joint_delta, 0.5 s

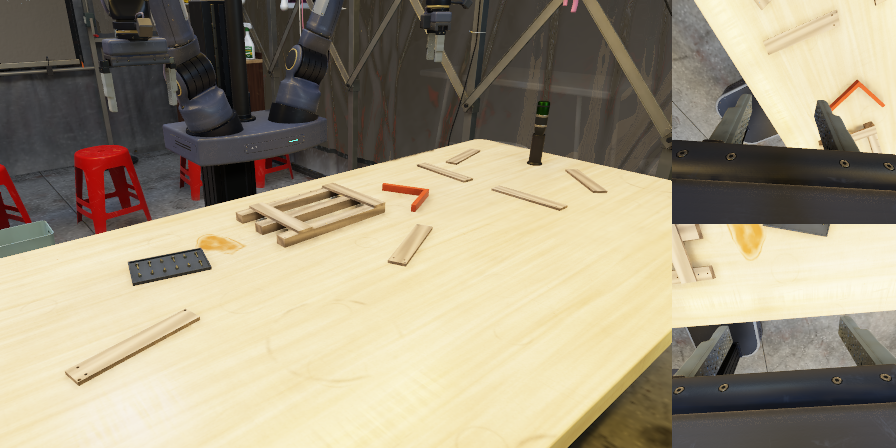R joints -6 13 -39 86 -9 73 -29, 399 -452 302, 0 0 -100, 0 -100 0, 110. L joints -8 13 -27 81 -13 81 42, 431 393 344, 0 0 -100, 86 -51 0, 64. Torso joints 515. Base. Camera 1442 -798 477, -71 58 -40, 63 78 0

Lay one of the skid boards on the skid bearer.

R498498500503499496504500 L617586448524574359552488 B500500500
